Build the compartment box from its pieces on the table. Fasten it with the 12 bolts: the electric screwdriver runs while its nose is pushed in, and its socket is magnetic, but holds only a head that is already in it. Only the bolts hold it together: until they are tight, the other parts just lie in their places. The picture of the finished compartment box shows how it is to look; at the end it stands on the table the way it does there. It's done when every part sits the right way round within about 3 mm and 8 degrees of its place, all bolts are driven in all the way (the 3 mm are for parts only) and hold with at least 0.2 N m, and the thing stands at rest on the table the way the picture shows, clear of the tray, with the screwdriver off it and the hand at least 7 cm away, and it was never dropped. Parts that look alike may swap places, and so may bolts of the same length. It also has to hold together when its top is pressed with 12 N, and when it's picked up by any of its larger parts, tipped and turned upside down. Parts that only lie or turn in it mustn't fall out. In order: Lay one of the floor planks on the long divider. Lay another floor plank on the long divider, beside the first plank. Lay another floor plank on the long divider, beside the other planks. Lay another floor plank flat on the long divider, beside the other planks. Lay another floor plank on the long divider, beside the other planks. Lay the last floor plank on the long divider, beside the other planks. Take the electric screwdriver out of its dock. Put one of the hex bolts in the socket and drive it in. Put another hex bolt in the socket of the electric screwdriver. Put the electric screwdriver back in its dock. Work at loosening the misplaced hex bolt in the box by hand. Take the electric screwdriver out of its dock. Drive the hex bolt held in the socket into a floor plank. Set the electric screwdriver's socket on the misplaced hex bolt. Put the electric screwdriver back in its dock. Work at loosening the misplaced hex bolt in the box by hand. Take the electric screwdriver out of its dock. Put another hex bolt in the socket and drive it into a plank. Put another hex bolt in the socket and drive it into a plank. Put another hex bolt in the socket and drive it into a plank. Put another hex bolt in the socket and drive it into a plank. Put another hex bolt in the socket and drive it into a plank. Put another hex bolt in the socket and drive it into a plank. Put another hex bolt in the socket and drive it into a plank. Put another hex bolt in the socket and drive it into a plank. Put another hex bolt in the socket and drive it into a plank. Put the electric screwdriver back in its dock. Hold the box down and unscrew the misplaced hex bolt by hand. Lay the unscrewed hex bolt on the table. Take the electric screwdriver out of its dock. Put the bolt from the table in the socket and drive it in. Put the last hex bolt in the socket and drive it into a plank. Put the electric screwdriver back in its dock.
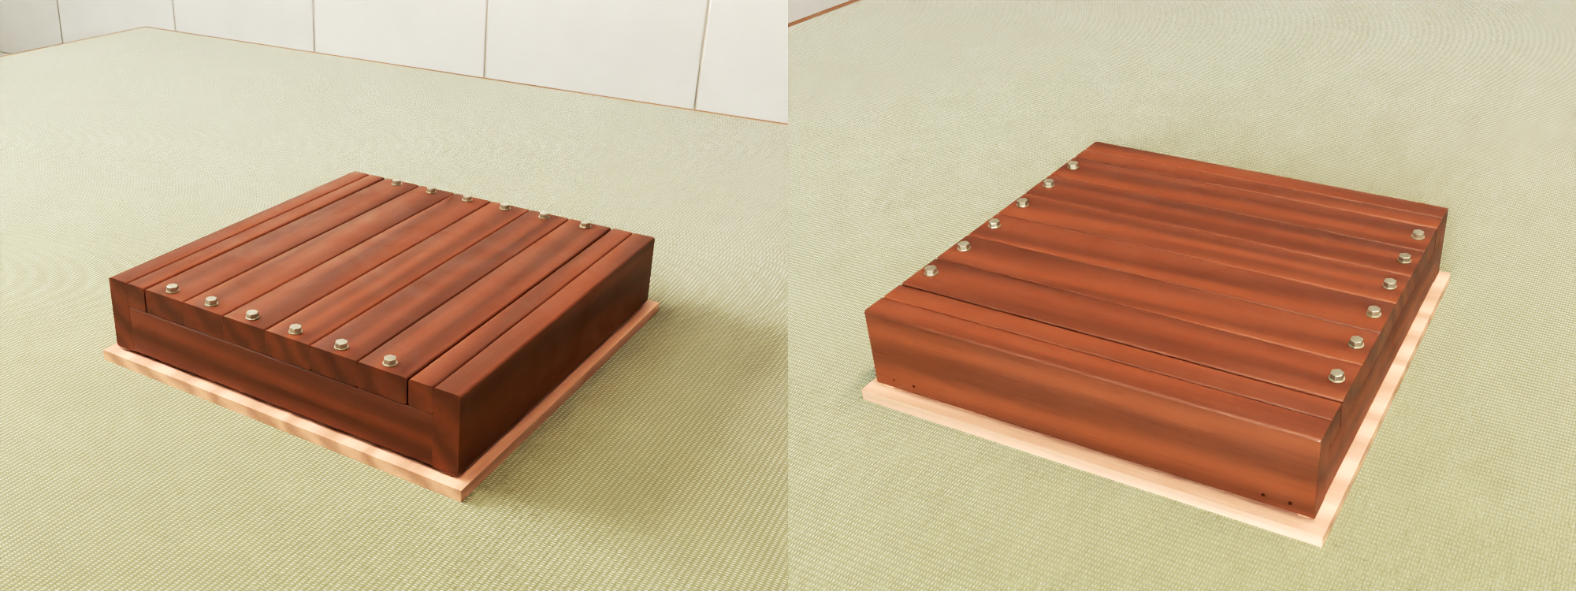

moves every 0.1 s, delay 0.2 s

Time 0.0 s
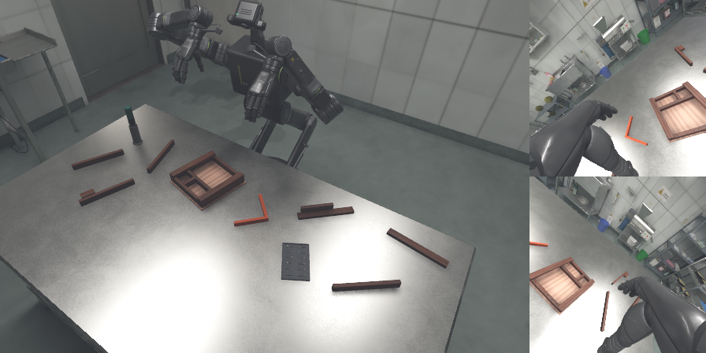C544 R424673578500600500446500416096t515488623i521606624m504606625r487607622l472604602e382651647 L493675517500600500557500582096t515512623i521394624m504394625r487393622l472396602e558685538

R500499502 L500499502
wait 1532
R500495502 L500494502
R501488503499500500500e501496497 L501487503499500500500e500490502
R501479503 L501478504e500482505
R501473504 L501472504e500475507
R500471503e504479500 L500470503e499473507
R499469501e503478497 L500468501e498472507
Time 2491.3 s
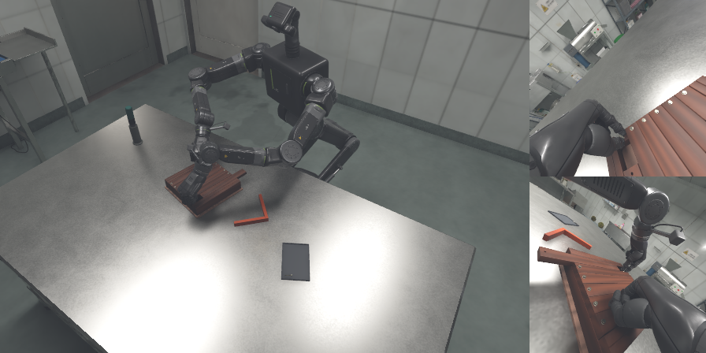C544 R434759532500593464496464407000t534568599i521543563m505540564r490538559l478537555e418715648 L428755480501600500574499567000t511462625i521449626m507456572r490458564l478460557e521723513

Lt497503500i503496500
Lt500504500i500496500
Rt498487509 Lt503505500i496495500
Lt506505500i494496500
Lt500499500i501500500
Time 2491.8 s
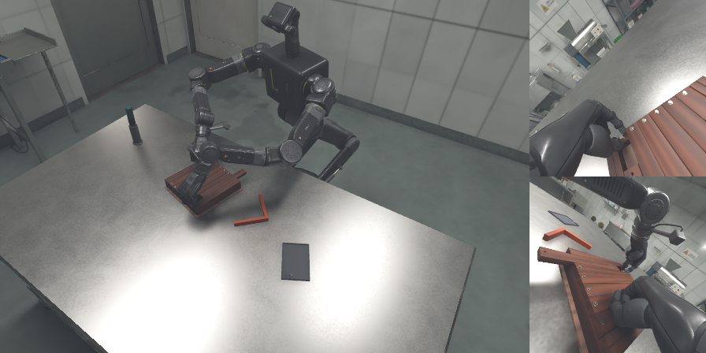C544 R434759532500593464496464407000t534568599i521543563m505540564r490538559l478537555e418715648 L428755479501600500574500567000t508463625i523445625m507456572r490458564l478460557e521723513

Lt501499500i500499500m500500501
Rt498488510 Lt503500500i497498500m500501502r500501502l500501501
hold
hold
Lt501501500i498498500l500500501
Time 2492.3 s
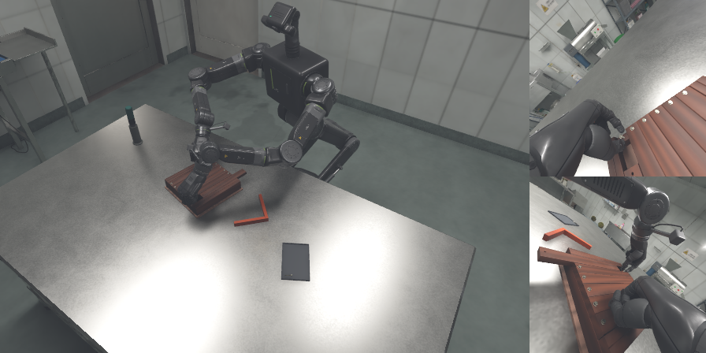C544 R434759532500593464496464407000t534567598i521542563m505540564r490538559l478537555e418715648 L428755479501600500574499567002t511466625i520442626m507456572r490458564l478460557e521723513

hold
hold
hold
hold
hold
hold
hold
Rt499489509
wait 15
Rt498490509
hold
hold
hold
hold
hold
hold
hold
hold
hold
hold
Rt498489509
hold
hold
hold
hold
hold
hold
Lt500493500i500505500
hold
Lt501493500i501506500
Lt501499499i501506500
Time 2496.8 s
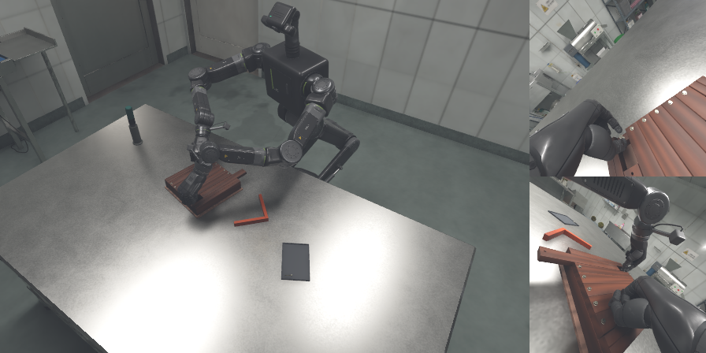C544 R433759532500593464496464407000t534568598i521543563m505540564r490538559l478537555e418715648 L428755479501600500574499567001t515465625i516441626m507457574r490459566l478460559e521723513

Li501506500
Lt501491498i501505498
Lt501486497i501507497m500500497r500500497l501500498
Li501506497
Lt501489496m500500497r500500497l501500497
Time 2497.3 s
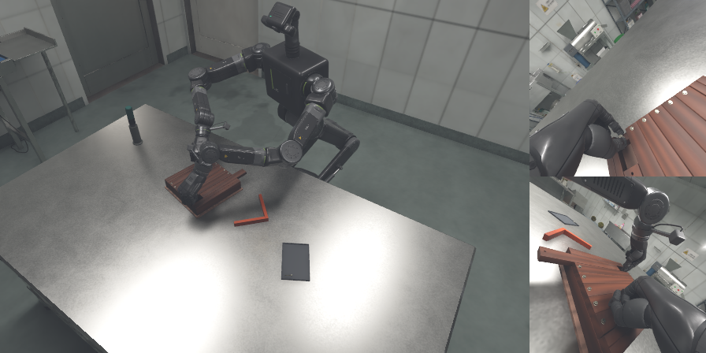C544 R433759532500593464496464407000t534568598i521543563m505540564r490538559l478537555e418715648 L428755479501600500574499567000t515463625i517446626m507457574r490459565l478460559e521723513

Lm500500497r500500497
Lm500500497l500500498
Lm500500497r500500497l500500498
Lm500500497l500500498
Lm500500497r500499498l500499498
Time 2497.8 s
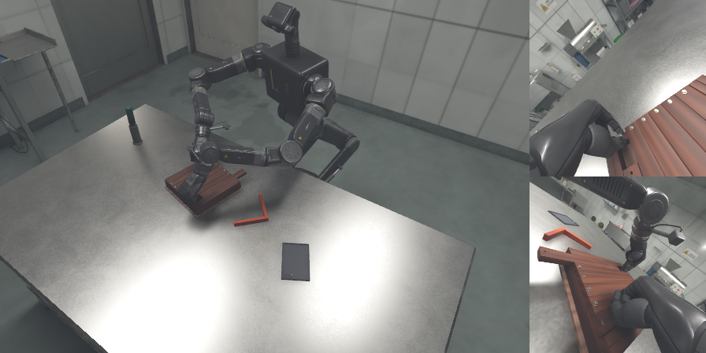C544 R433759532500593464496464407000t534568598i521543563m505540564r490538559l478537555e418715648 L428756480501600500574499567000t514462625i517446625m507457568r490459561l479460555e521723513

Lm500499498r500499498
Lm500499498l500499499
Lr500499499l500499499
Lt502490497
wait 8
Lt501493498m500500501r500500501l500500501
Lt500502500i501498500m500500502r500500502
L500498500t499505500i501495500m500500503r500501502l500501502
Lt497503500i503496500r500501502
